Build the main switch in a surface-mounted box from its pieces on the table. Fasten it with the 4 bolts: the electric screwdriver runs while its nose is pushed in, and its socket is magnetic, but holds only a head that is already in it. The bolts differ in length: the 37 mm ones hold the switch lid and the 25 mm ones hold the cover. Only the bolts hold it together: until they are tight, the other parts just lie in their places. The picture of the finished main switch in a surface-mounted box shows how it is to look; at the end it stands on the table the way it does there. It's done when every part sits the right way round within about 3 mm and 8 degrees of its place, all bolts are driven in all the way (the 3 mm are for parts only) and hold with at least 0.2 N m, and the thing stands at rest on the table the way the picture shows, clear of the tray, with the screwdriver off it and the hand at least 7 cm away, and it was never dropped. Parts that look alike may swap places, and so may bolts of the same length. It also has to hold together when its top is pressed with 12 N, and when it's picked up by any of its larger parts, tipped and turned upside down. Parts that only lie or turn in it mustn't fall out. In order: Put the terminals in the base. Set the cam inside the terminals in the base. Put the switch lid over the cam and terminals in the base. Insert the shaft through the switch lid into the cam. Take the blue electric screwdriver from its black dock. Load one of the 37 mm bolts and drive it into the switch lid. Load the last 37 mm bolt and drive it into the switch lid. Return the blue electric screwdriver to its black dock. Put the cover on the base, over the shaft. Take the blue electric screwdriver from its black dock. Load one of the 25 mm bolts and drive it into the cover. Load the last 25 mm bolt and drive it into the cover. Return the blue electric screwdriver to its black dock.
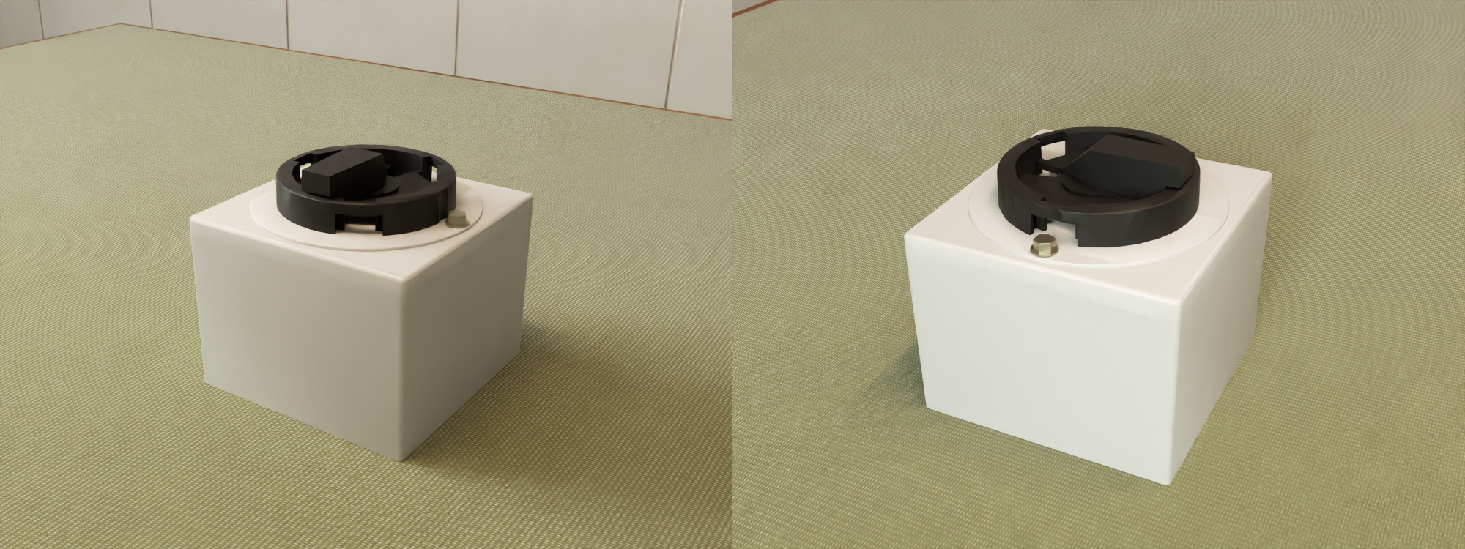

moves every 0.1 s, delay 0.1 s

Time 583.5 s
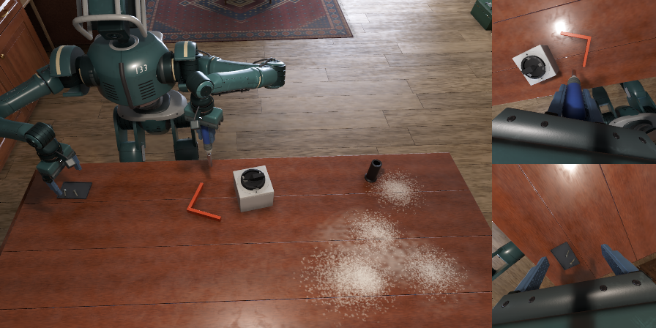C550 R351734433501600497470497405099e286692466 L470705456500600502408499538029e524674500

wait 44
R500500500500500500503
R499501501500498500500
R498502502500494500487
R495505503500488500500
R492508504500480500481
R489510506500474500500
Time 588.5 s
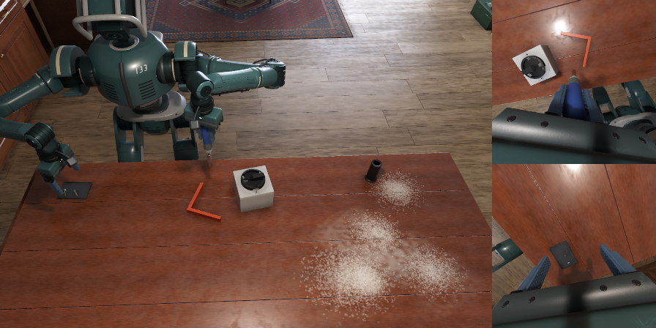C550 R350735434501600497480497402090e285692467 L470705456500600502408499538029e524674500

R488512508500470500489
R488513508500469500500
R488513508500468500489
R488513508501468500500
R487513508501469500489
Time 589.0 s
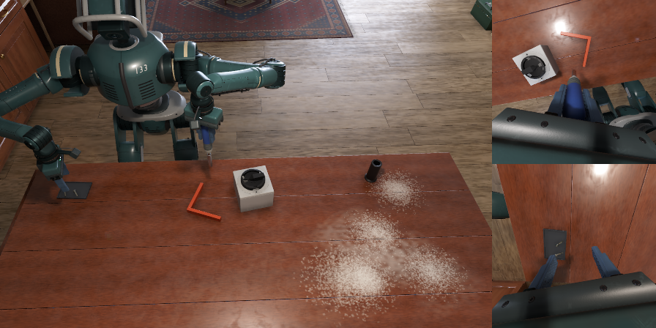C550 R344742438502600498536498407061e279694473 L470705456500600502408499538029e524674500

R488513508500468500500
R488513508500468500489
R488513508500468500500
R488513508500468500489
R488512507500468500500
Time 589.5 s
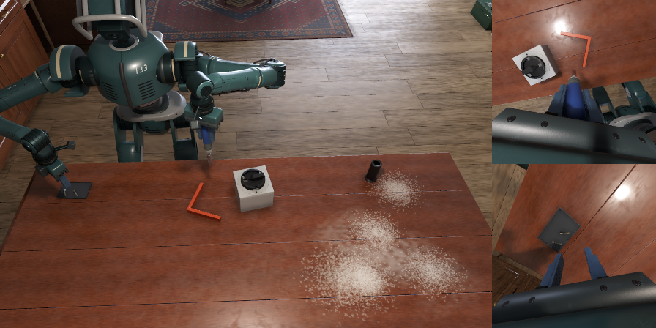C550 R337749442502600501583498444040e274696481 L470705456500600502408499538029e524674500

R488512508500468500489
R487513508500468500500
R487513508501468500490e493496514
R488514507500469500500
R488517507500470500497
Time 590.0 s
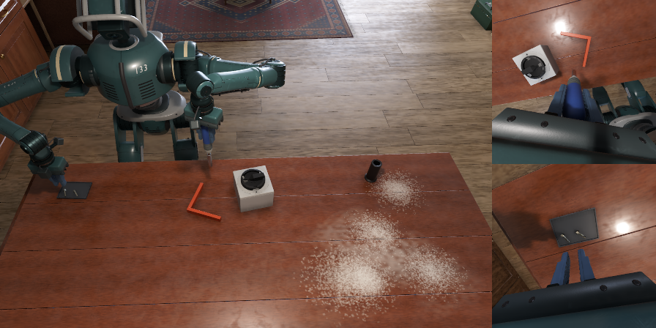C550 R331756446501600503600499502012e269695489 L470705456500600502408499538029e524673500

R490521506500476500500
R494524504500484500500
R497522502500492500500
R499517501500497500500
R500510500
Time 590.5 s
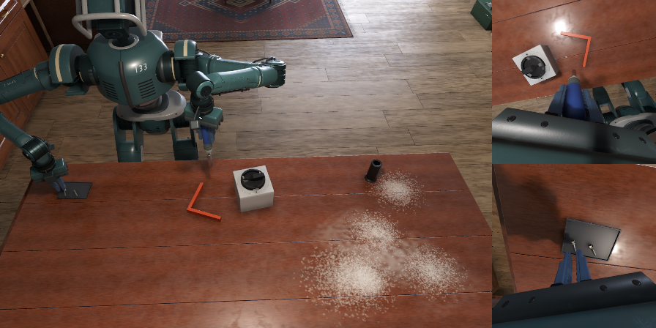C550 R326768449500600503592498539009e268696493 L470705456500600502408499538029e524673500

hold
hold
hold
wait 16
R500502501
R500506501
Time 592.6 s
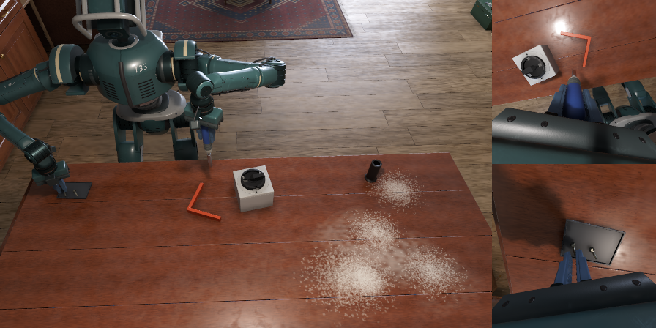C550 R326770449500600503592499540009e268697493 L470705456500600502408499538029e524673500

R500508500
R500509500
R500509500
R500508500
R500505500
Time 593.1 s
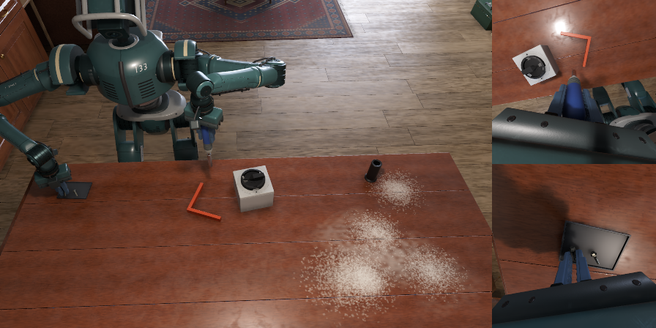C550 R326775449500600503592498540009e268699492 L470705456500600502408499538029e524673500

R500502500
hold
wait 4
R500500500500500500491
hold
hold
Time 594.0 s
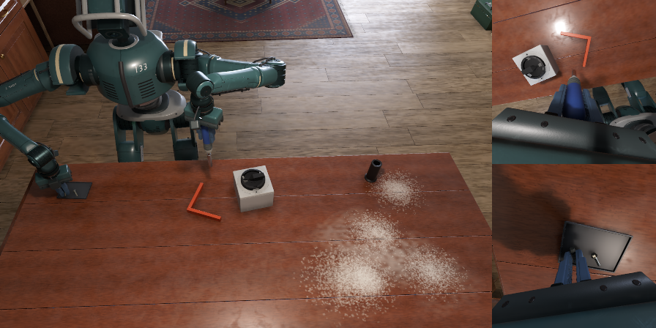C550 R326776449500600503592498540004e269699492 L470705456500600502408499538029e524673500

hold
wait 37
R500498500 L498499500
R500493500 L493500499499500502500
R501486499 L485500499498500504500
R503479499501502499500 L475501498496500506500
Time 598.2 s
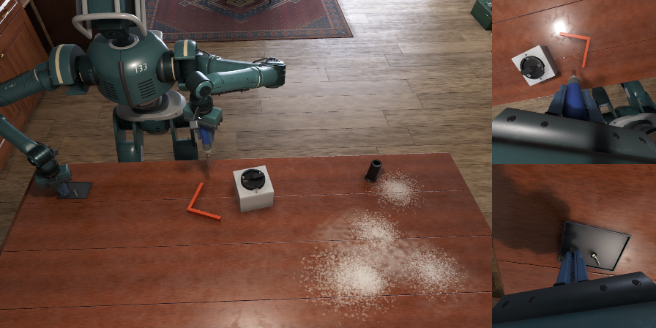C550 R326774449500600503592498540003e268699492 L469705455499600501408499538029e524673500

R511476498503507496500 L465502497494500508500
R525479494506514492500 L457502496493500510500
R537485492509520490500 L452503495493500511500
R543490491512523489500 L451503494492500512500
R547492490513525489500 L450502494492500513500e490498483
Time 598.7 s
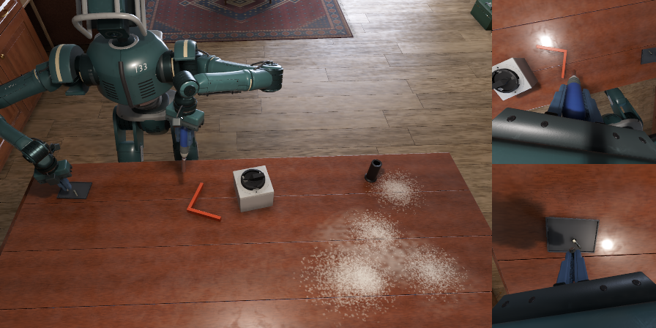C550 R337763447512599510597487520003e271699487 L449707453483598490409488539029e521673493

R546493490514525490500 L451502495492500512500
R547493491516524490500 L454503495492500511500
R546493490518524490500 L460502495493500510500
R546492490518523492500e522510478 L469501496495500508500
R545492490519522493500 L480499498497500506500e493499493
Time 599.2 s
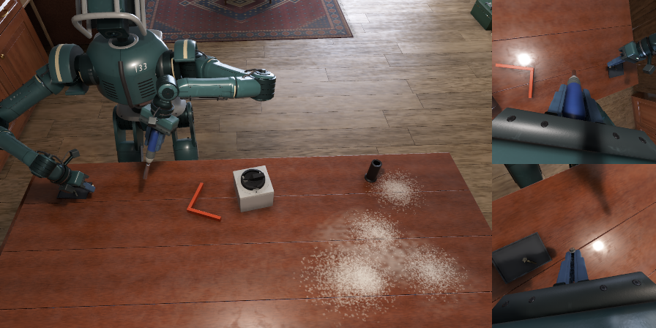C550 R363759442538588527590471468003e283706473 L423709450464590476412476542029e514673482

R545491490521521494500 L490499499498500503500
R545491490522520494500 L496498500
R544491491522519495500 L499499500
R542490492521517496500
R535487495517513497500 L501500500500500501500
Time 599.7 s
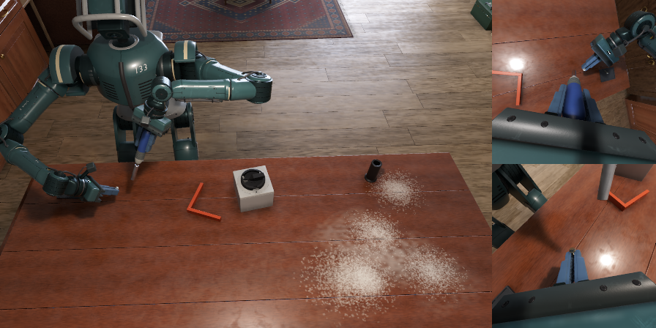C550 R388755437560569540566485426003e297712462 L417709449459587474414473543029e512673480

R525484500511508498500
R516483503505504499500 L500499500
R509486503502501500500e503493496
R505491502
hold
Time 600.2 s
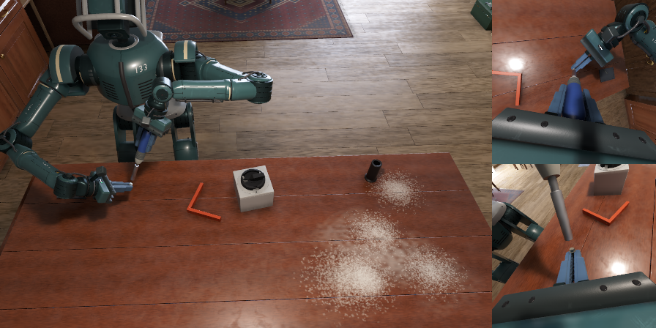C550 R401747437567560543555499416003e305712458 L417709449459587474414472543029e512673480

hold
hold
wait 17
R500499501
R501497501
R502495501
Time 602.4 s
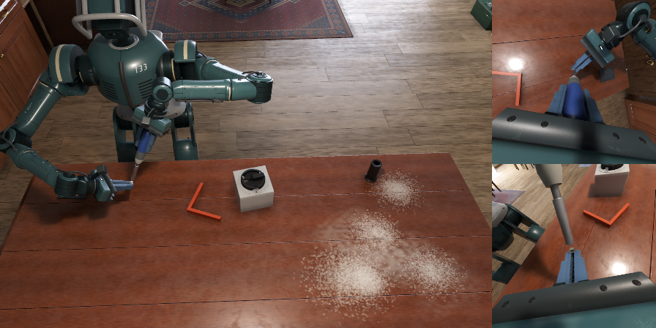C550 R401746438567560544555499417003e305712458 L417709449459587474414472543029e512673480

R503493501
R502493502
R502494502
R502495501
R503494502
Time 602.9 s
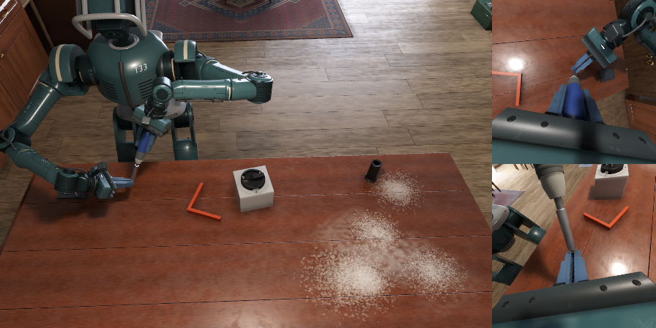C550 R402743438567560543555499416003e305711457 L417708449459587474414472543029e512673480

R504493503
R504492502
R504492502
hold
hold
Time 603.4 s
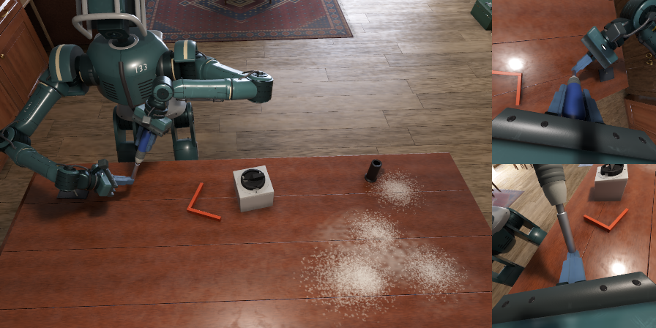C550 R403741439567561543555499416000e305710457 L418708449458587474414472542029e512673481

hold
hold
R501498501
R500500501
R500501500
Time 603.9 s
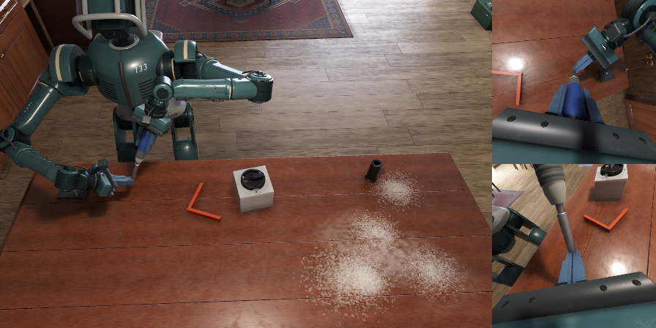C550 R403741439567560543555499416001e305710457 L417708450459587474414472542029e512672481

R500501500
R500500500
hold
hold
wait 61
R501500500500500500515
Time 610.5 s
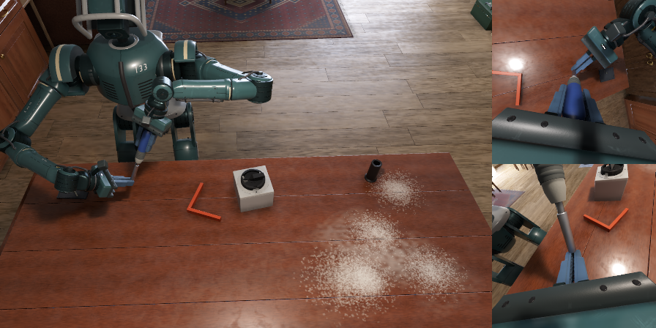C550 R403741439567560543555499416003e305710457 L417708449459587474414472543029e512673480

R501500500500500500510
hold
hold
R499498499
R496496498
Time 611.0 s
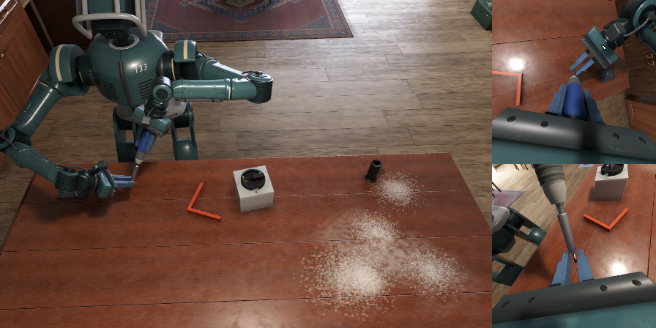C550 R403741439567560544555499417014e306710457 L417709449459587474414472543029e512673480

R491491495 L500497500
R487486492 L500493500
R488485492 L500489500
R493488496 L501489500
R498492499 L501491500
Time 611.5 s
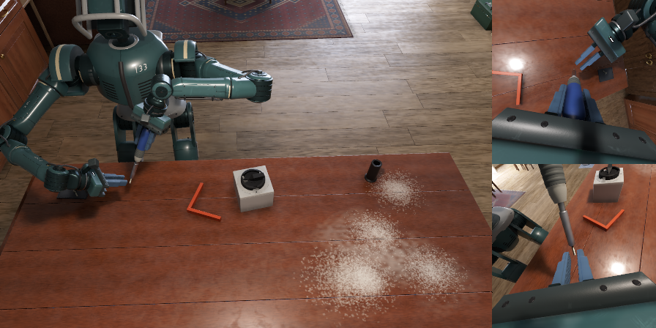C550 R398735435567560543555499416013e303708457 L417706449459587474414472543029e512672480

hold
R500499500
hold
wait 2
B500501500
B500504500
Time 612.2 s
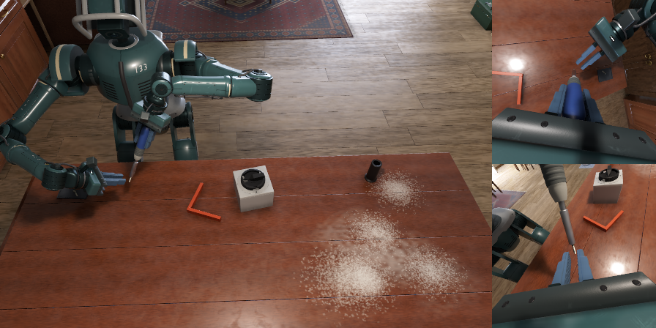C550 R398734435567560543555499416013e303707457 L417704449459587474414472543029e512671480

B499508500
B499511501
B499515501
B499518500
B498521500
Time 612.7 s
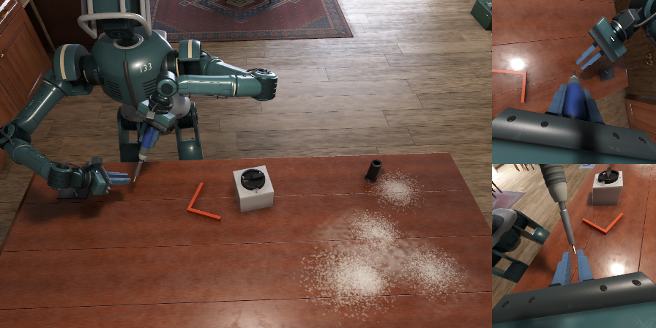C550 R403734436567560544555499417013e308707457 L422704450459587474414472542029e517671481

B498524501
B498527501
B498530501
B497531501
B497533501
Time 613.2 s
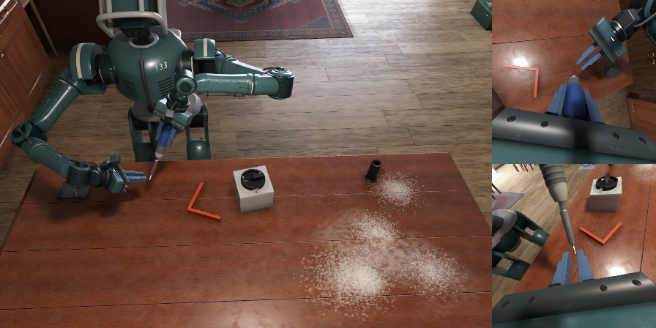C550 R417734438567560544555499417013e322707459 L436704452459587474414472542029e531671483

B497534501
B497536502
B497538502
B497538501
B497538501
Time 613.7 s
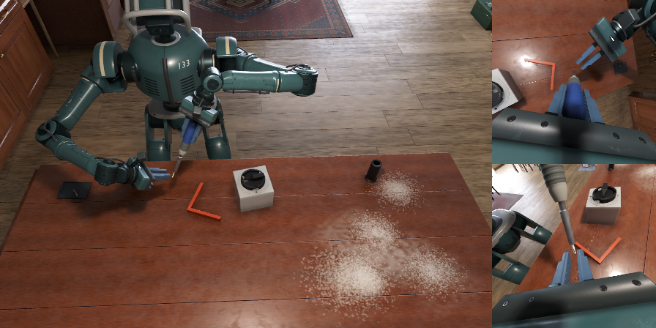C550 R437734441567560544556499417013e342707461 L456704455459587473414472542029e550671487

B497538501
B497538501
B497537501
B498536502
B498534502
